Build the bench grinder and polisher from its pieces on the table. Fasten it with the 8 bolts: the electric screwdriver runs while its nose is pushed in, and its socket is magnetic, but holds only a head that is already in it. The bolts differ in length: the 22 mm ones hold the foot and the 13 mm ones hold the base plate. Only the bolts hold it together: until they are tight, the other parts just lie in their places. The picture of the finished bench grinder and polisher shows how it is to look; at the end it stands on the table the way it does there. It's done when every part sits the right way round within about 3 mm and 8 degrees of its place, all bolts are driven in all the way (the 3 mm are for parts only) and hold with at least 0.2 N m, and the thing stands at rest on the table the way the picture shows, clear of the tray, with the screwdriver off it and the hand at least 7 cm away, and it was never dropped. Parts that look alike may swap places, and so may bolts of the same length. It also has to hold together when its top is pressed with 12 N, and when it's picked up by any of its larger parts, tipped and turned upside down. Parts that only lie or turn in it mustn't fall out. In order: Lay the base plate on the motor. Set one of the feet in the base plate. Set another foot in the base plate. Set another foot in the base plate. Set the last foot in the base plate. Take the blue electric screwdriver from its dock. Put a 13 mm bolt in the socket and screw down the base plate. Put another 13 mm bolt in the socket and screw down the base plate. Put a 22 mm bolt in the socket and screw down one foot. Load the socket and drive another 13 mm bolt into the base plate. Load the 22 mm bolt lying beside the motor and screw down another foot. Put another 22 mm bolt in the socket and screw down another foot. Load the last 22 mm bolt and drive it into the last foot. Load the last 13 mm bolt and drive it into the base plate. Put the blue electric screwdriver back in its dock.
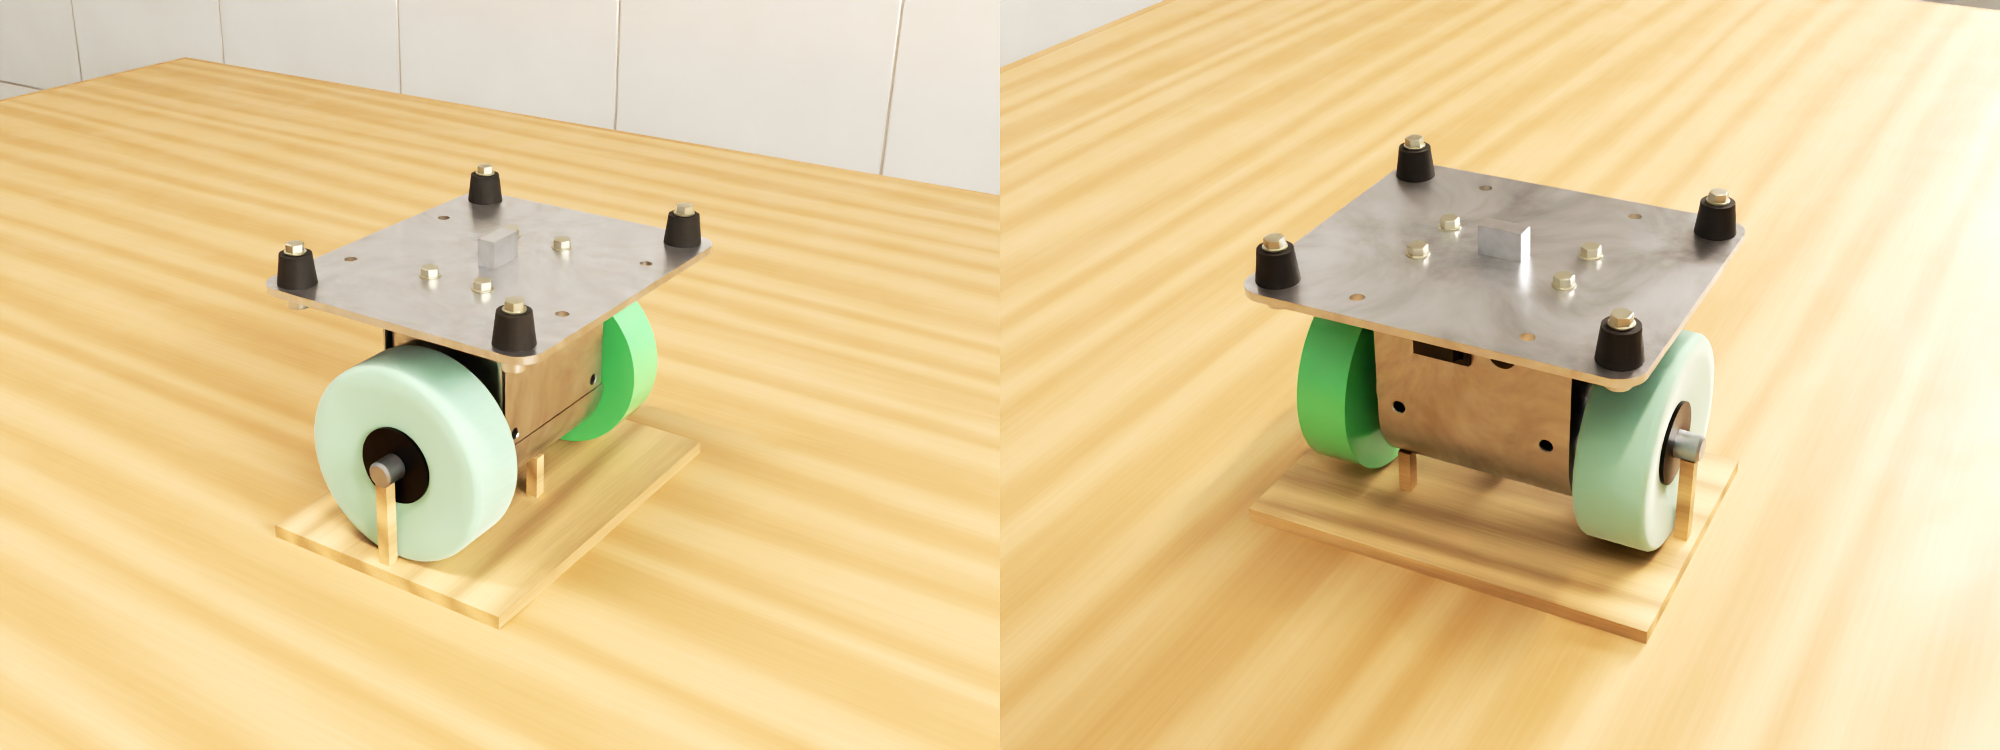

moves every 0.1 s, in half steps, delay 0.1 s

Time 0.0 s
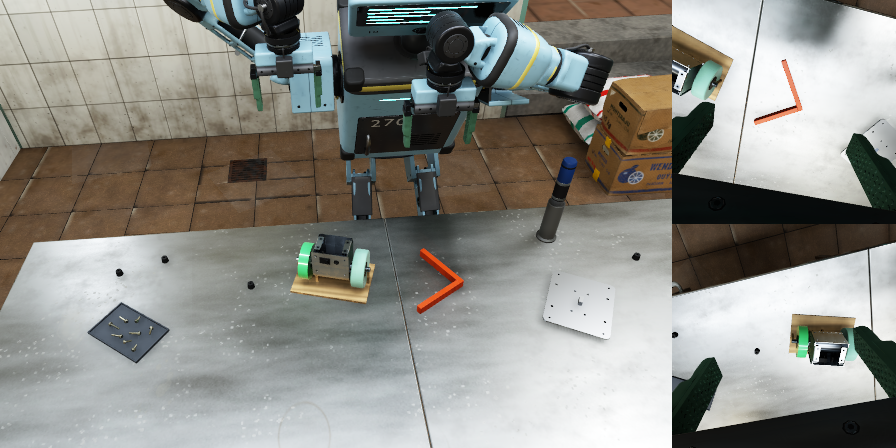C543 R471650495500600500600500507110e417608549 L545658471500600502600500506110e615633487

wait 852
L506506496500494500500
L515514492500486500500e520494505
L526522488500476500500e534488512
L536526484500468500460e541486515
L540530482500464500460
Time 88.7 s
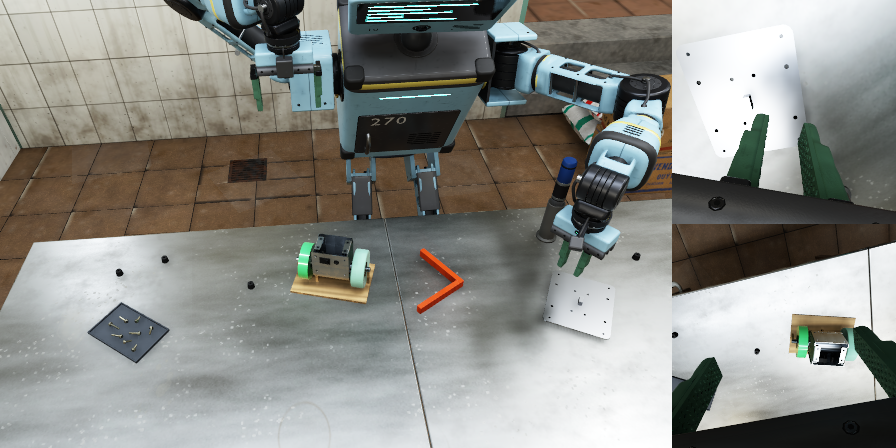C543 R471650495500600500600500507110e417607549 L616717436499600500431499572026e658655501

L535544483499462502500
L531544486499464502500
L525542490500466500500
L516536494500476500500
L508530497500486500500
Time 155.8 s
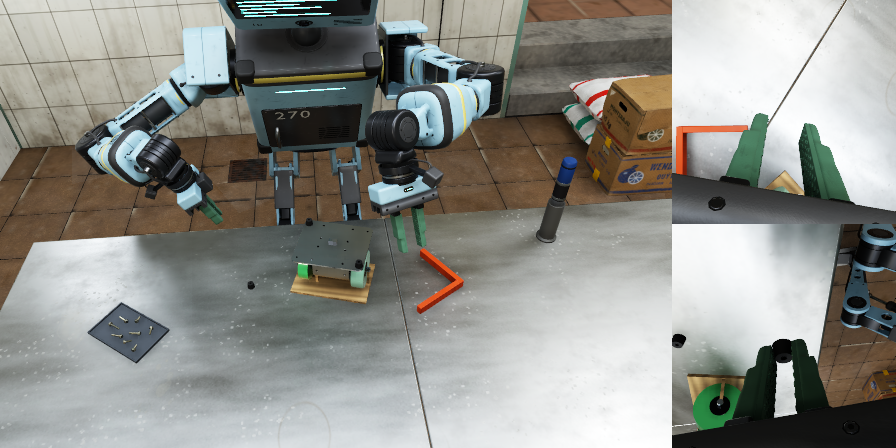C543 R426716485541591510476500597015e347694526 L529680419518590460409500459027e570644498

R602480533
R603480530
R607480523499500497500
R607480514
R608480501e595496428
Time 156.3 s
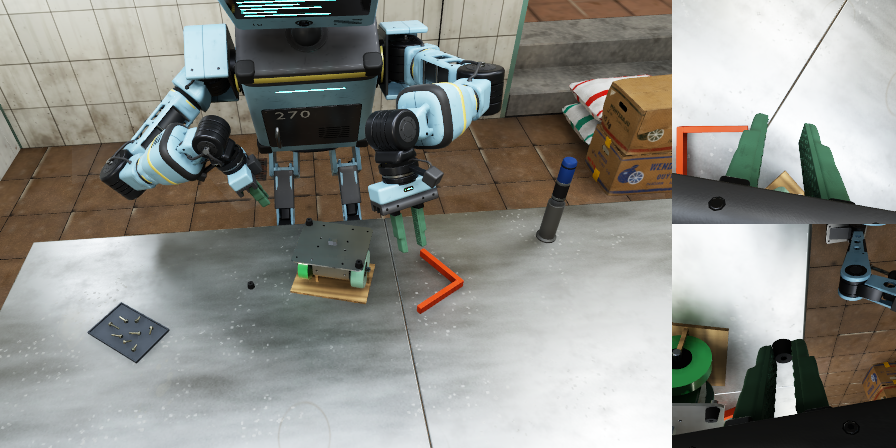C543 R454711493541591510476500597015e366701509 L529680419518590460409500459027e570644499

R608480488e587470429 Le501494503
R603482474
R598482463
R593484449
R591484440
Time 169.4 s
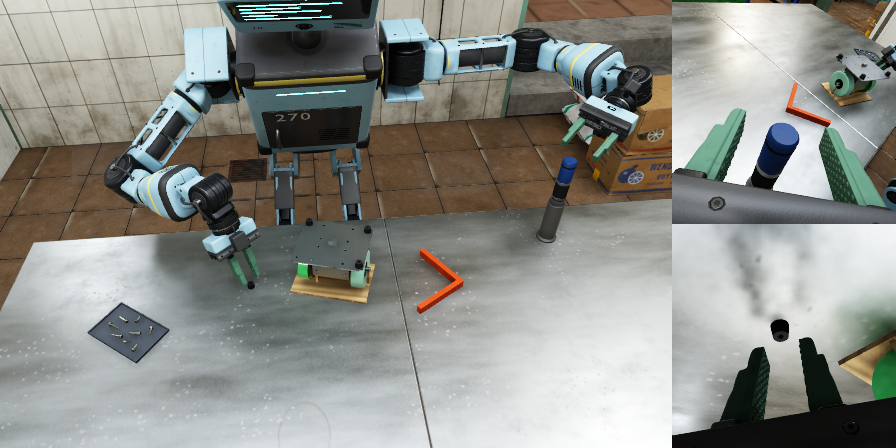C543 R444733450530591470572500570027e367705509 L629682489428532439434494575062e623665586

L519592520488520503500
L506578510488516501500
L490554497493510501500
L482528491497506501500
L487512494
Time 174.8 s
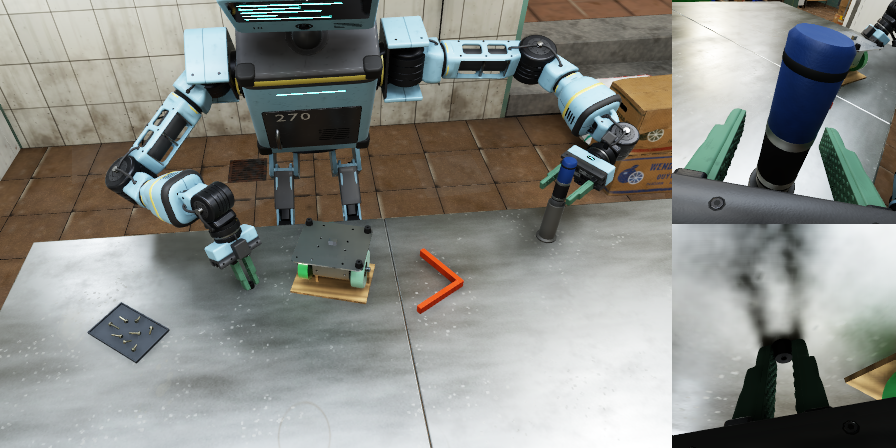C543 R444739450530591470572500570015e367707511 L618703483420526445443500582062e624667577

L500500500500500500460
L500500500500500500460
L500500500500500500460
L502500501500500500469
hold
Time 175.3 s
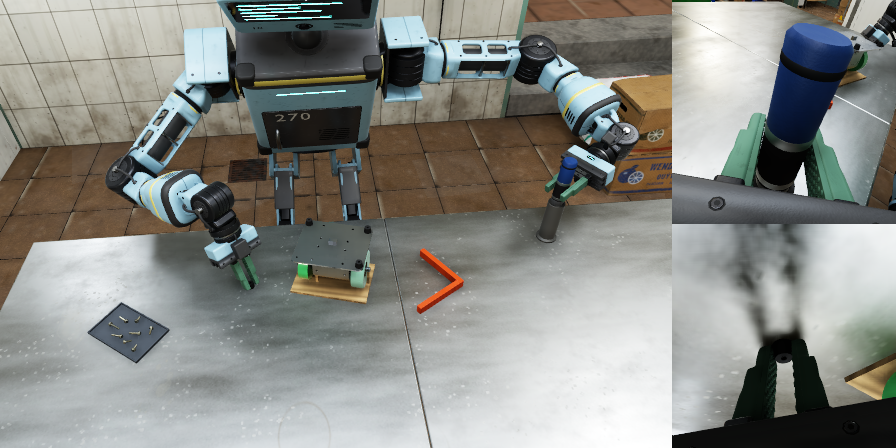C543 R444739450530591470572500570015e367707511 L618703483420525445443499582031e624667577

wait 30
R500498500
R503482499
R507464499498496499500
R519442498499490502500
R533426496500482500500
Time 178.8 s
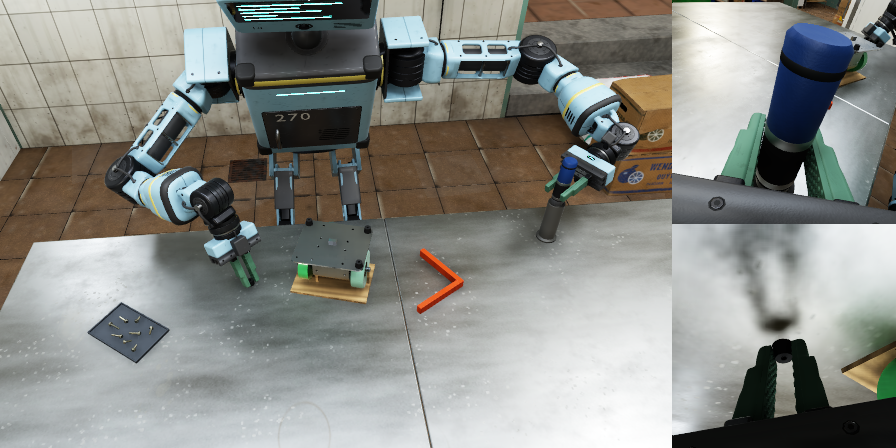C543 R445735450530590470571500570015e367706509 L618703483420525445444499583031e624667577

R548418492500478500500
R560422491500478500500
R570426489500478500500
R573434486500478500500
R575446487499478502500
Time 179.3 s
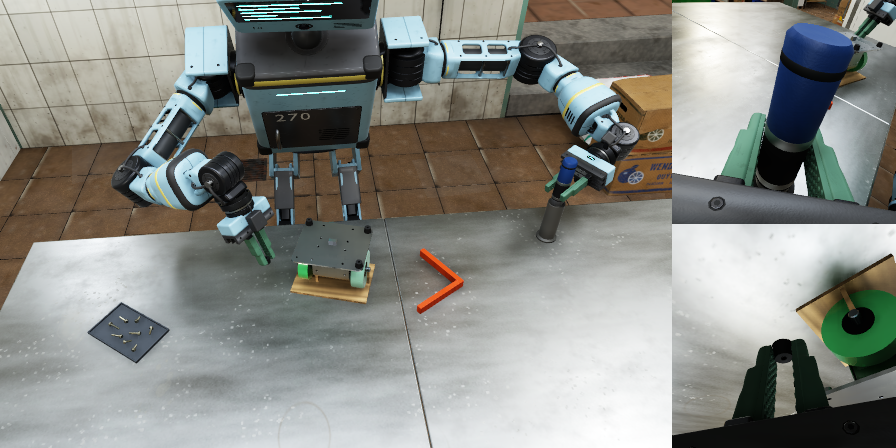C543 R460713448535591477555500584015e382696494 L618703483420525445444499583031e624667577

R570462489499480502500
R548492492498488499500
R525516494498494499500
R508518497
hold
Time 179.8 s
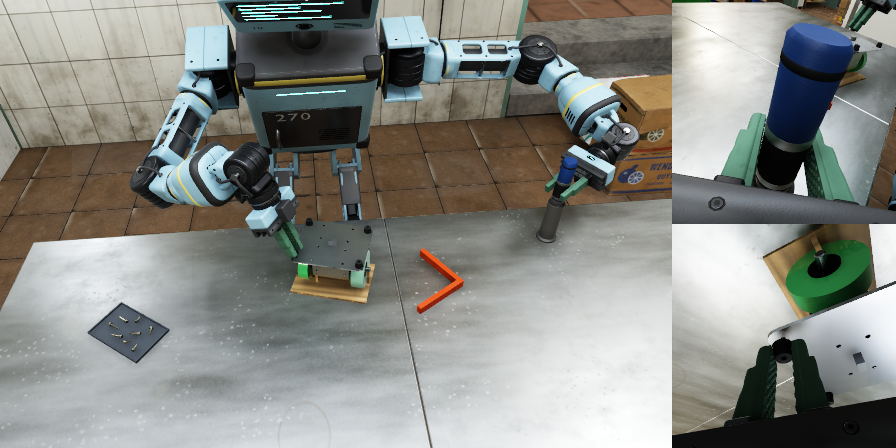C543 R473709445537591480544501590015e392693490 L618703483420525445444499583031e624667577

hold
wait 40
R502500501
R502502501
R502504501
R503506499
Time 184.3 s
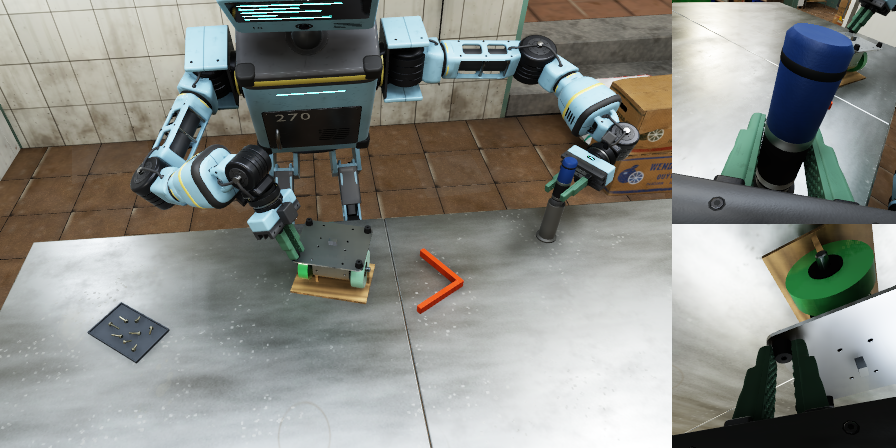C543 R473710445537591480544501590015e392694490 L618703483420525445444499583031e624667577

hold
hold
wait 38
R500500500502500501515
R500500500502500501512
hold
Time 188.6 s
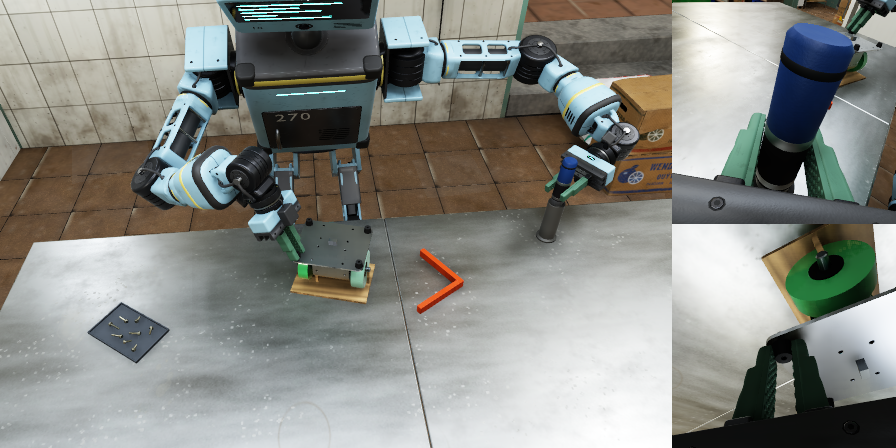C543 R473710445537591481544501590024e392694490 L618703483420525445444499583031e624667577

hold
R498496499 L500494500
R492480498500502500500 L502476501
R477470493502506501500 L502452501498500499500
R452474484505518503500 L497430501
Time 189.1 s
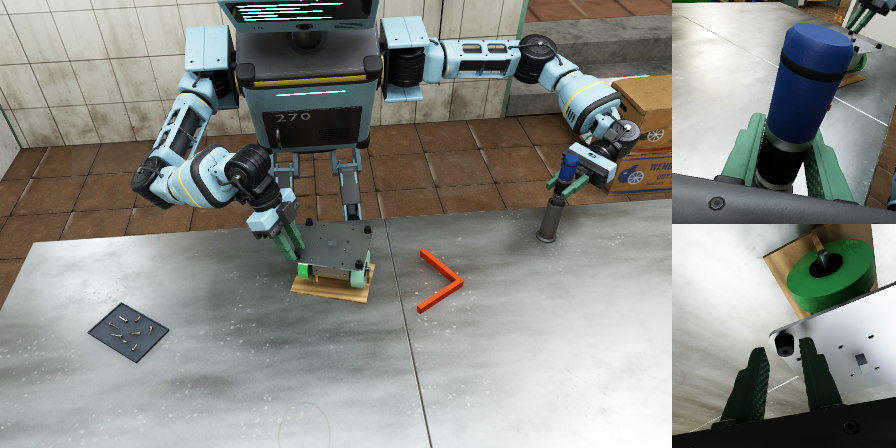C543 R471707445536591481546500589027e392692489 L619698483420526445443500582031e624666578

R430488475509528504483 L496418498
R417502469511532505500e462484510 L498412499
R415512470513534506500 L496412500
R414520472513534506500 L483414498499502502500
R414526472513534506500 L462424495499504502500
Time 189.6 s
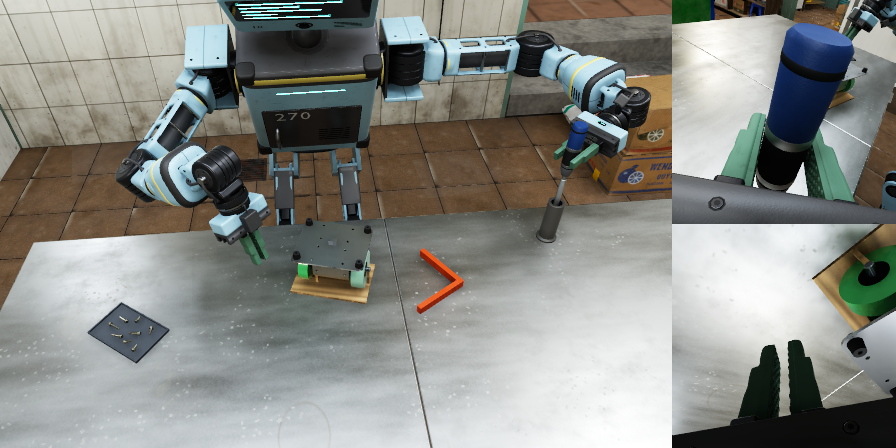C543 R450708437526595481569495572009e382689492 L617676483420525446444500583031e624664581

R412528471512536508500 L430442489500508500500e499504502
R414528472512536508500 L407464486500508500500
R416526471512534508500 L394478485497510501500
R416524471511534505500e480488508 L394484485497508501500
R416526471511534505500 L394490485500508500500
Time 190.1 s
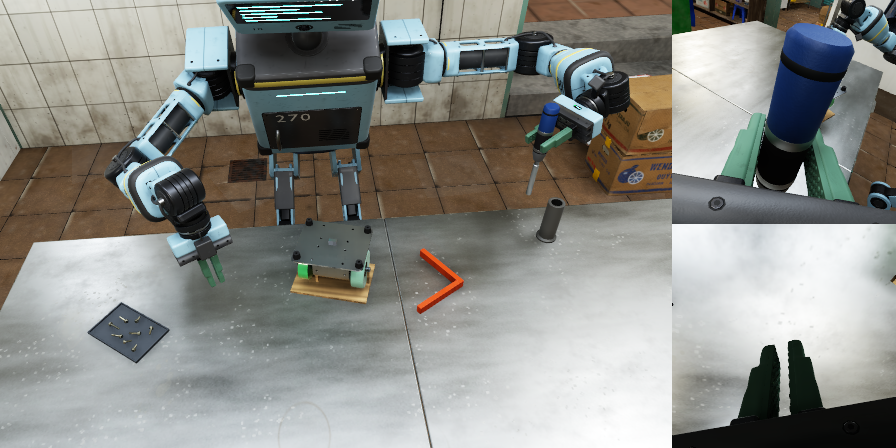C543 R430714430516598485587493548009e377690494 L595667480416525452450500587031e624664581

R414528472512534508500 L392492486500510500500
R417528474512534508500 L392494486499510502500
R419530474512534508500 L394496485499508502500
R420532473510534507500 L394494485500508500500
R424536474510534507500 L393494486500510500500
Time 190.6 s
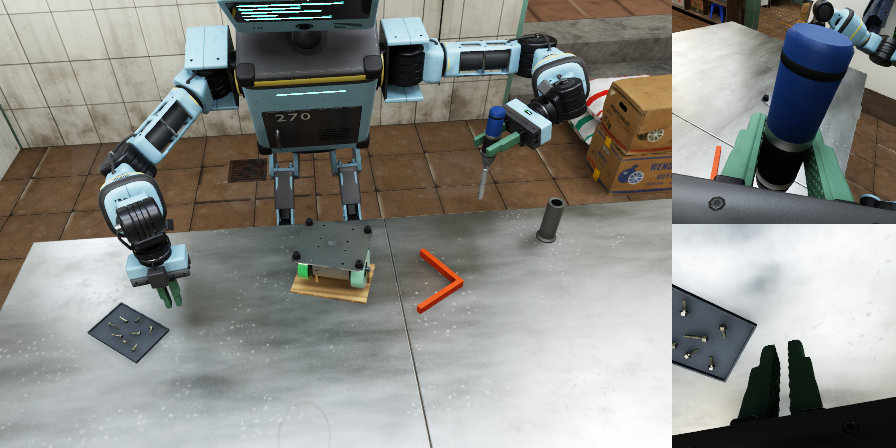C543 R407722422506600493598495517009e375687495 L567665476412525459457500590031e624664576

R431542478510532507500 L394494485500510500500
R445546485511528505500 L394494485500508500500e494492439
R467542491506520505500 L394494485499508502500
R485532495503510504500 L396492485499508502500e487488430
R496520498 L396494485500508500500
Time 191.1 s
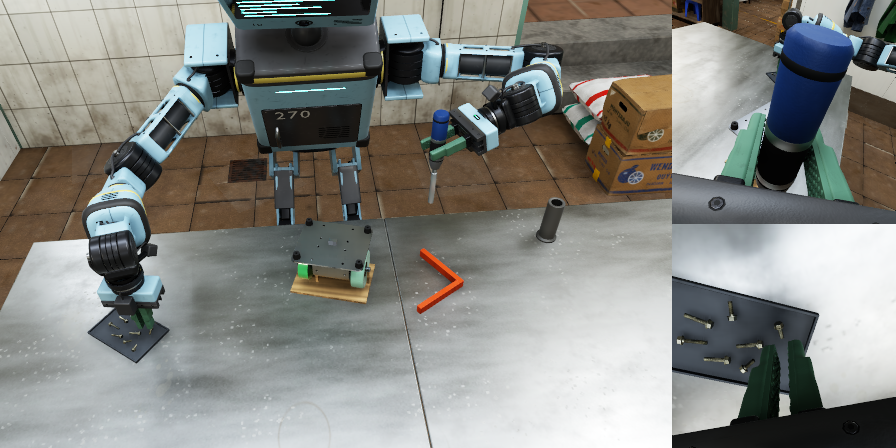C543 R393734418500600501600500492009e379686493 L535664471409525467466499594031e622663556

R498502499 L395490483498508499500
L394492485500508500500e469482416
R500500500e493506501 L394492485500508500500
L394492485498508499500e456476417
Re496506500 L392494484500508500500
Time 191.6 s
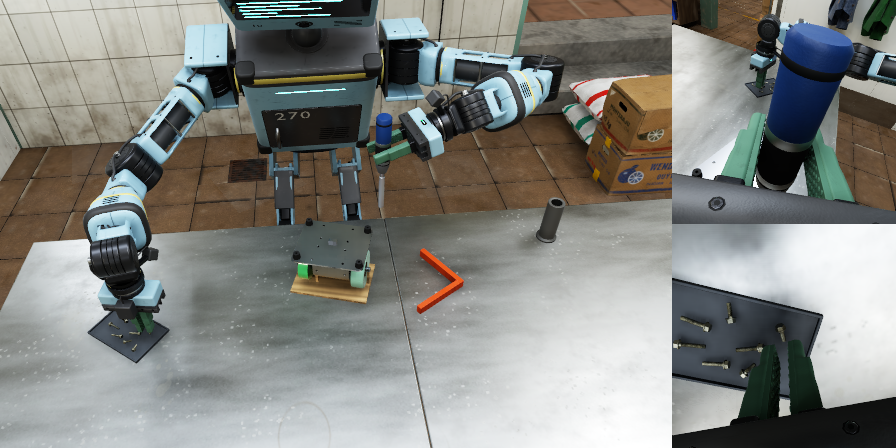C543 R393735418500600500600500492009e379686493 L510662467407526474473499596031e616660538

R501494498498500499500 L392488484499508502500e443466419
Re497510501 L394498485500508500500
L394486485497508501500
L394498485500508500500e424478428
Re500498500 L393490482498508499500
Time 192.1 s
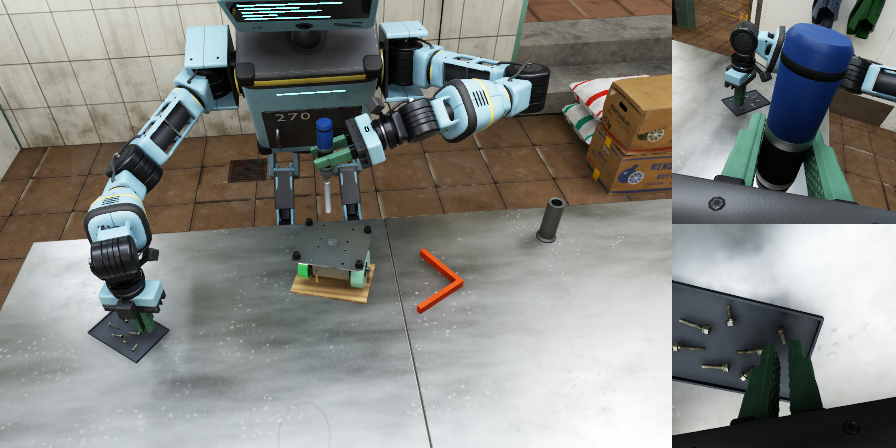C543 R393734417500600500600500492009e379686493 L478660463405525483482500598031e596652513

L396494481500508500500e412480438
Re496510498 L400500481500508500500
L410488483497506501500
L435498488500504500500
L459492493
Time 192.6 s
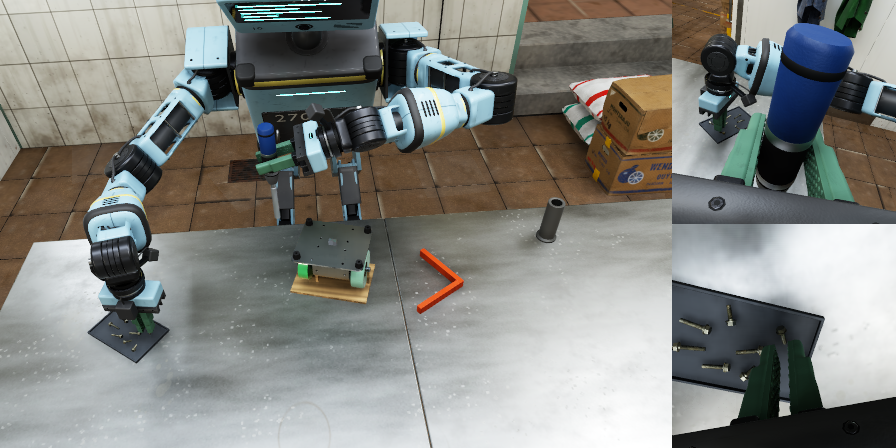C543 R393734417500600500600500492009e378687493 L453658459404525490489500599031e575650499

L484500497500502500500
hold
hold
hold
L500498500
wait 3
